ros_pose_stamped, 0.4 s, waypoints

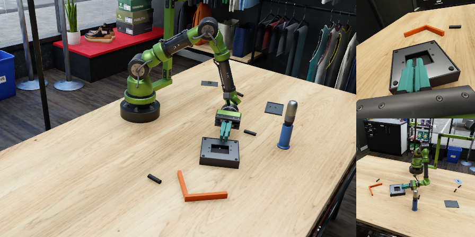R 411 1 53, 38 -89 -24, -92 -39 0, 6. Camera 931 -1023 732, -51 72 -48, 80 60 5
pose: {position: {x: 0.4109, y: 0.0008, z: 0.0530}, orientation: {x: 0.656, y: -0.437, z: 0.514, w: 0.340}}
gripper: {position: 0.0061}

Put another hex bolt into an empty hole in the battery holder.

pose: {position: {x: 0.4165, y: -0.0051, z: 0.1078}, orientation: {x: 0.600, y: -0.577, z: 0.405, w: 0.378}}
gripper: {position: 0.0001}
